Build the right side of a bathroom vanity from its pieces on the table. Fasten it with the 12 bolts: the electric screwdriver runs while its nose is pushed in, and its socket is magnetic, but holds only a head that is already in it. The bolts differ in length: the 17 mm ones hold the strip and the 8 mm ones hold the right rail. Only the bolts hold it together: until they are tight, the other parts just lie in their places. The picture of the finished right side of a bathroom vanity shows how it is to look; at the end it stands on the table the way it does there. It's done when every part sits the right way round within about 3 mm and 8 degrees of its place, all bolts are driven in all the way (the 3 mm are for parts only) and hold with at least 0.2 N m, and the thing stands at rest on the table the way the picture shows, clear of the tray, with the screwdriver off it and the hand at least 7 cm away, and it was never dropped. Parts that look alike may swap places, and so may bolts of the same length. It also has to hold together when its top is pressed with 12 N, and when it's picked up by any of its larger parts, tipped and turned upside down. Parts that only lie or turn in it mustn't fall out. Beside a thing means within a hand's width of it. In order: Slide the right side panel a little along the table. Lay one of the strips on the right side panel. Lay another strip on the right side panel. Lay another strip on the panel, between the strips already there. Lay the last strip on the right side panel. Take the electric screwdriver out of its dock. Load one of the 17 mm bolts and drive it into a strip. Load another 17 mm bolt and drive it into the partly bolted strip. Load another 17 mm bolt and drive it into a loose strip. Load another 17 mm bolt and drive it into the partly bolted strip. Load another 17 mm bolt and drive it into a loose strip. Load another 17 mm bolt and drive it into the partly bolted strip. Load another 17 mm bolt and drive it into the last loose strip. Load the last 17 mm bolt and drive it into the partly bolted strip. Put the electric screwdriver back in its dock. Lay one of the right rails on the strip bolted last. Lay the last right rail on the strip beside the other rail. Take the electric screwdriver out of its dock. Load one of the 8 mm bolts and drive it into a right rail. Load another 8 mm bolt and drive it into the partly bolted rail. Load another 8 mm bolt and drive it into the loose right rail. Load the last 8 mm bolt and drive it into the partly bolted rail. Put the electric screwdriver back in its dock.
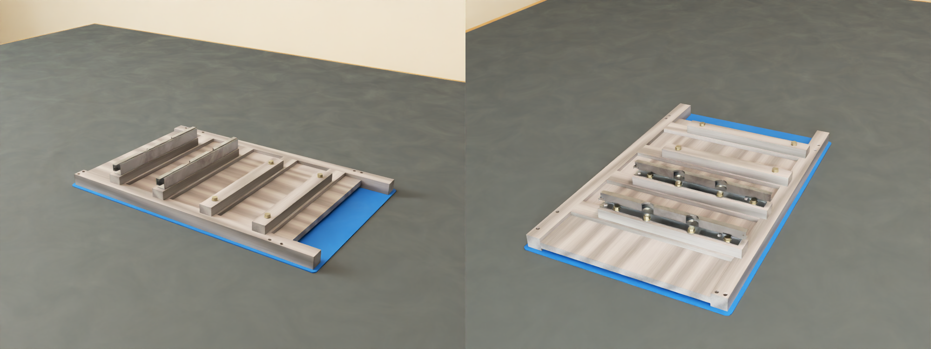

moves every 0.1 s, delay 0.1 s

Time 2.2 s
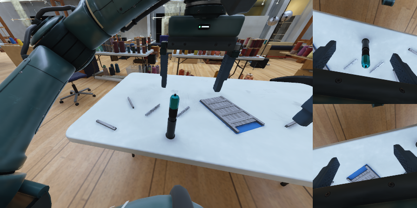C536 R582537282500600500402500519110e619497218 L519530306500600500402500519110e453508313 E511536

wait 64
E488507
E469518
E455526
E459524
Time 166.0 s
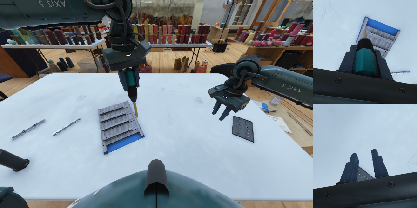C542 R567588326500600499455501589028e621544275 L477553330500600500417500444034e411502294 E500542

hold
hold
hold
hold
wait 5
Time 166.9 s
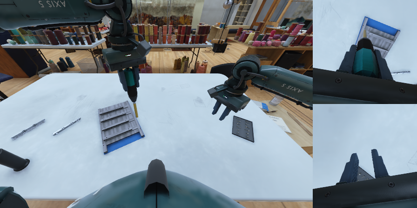C542 R568588326500600499455501589028e622544275 L478553330500600500417500444034e411502295 E500542

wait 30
R501500500 L500498500
R510502501500505500500 L502490502
R522505503500511500500 L505482504
R534507504500517500500 L513481512
R541509505500521500500 L521487520
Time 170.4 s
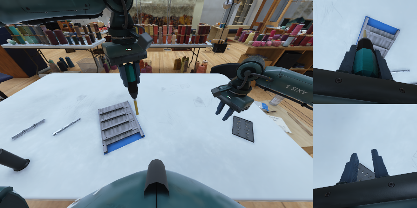C542 R574590327500600499465501594028e623544273 L479549331500600500417500444034e413501295 E500542

R545510505500523500500 L525500524
R546511505500523500500 L524512524
R545510505500523500500 L516518516
R545511505500523500500 L508518509
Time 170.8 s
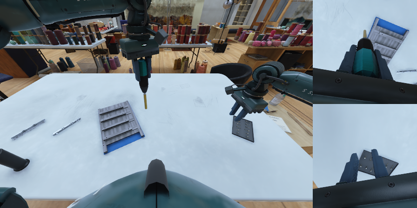C542 R592594329500600499497501600028e628544264 L489550341500600499417500444034e425502300 E500542

R544511505500523500500 L503513503
R544513505500523499500 L501507500
R543515505500522499500 L500502500
R541516505501521499500
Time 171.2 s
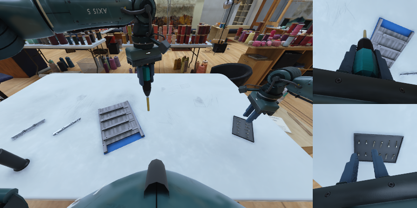C542 R611599331500600498531502595028e630545259 L490555342500600500417500444034e427505302 E500542

R533516504501517500500
R522514503500512500500
R511509501
hold
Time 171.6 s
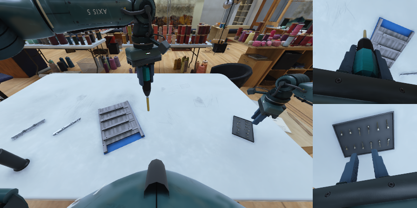C542 R624606332499600499551502586028e630546258 L490555342500600500417500444034e427505302 E500542

hold
hold
R500500500
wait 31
R500500500500501500482
R501503500
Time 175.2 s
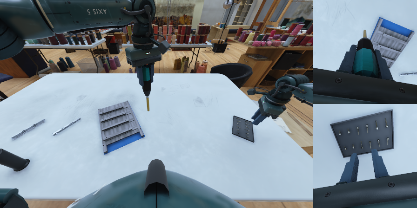C542 R624606332499600499551501586028e630546258 L490555342500600500417500444034e427505302 E500542

R503508501500502500500
R505513501500503500500
R506516501500503500500
R506517501501503500500
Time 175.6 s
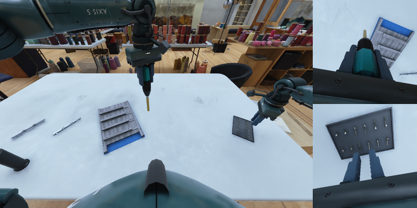C542 R625610333499600499554502584014e630547259 L490555342500600500417500444034e427505302 E500542

R505517502501503500500
R504517501500503500500
R503517500e499501503
R503515500500501500500 Le501497499
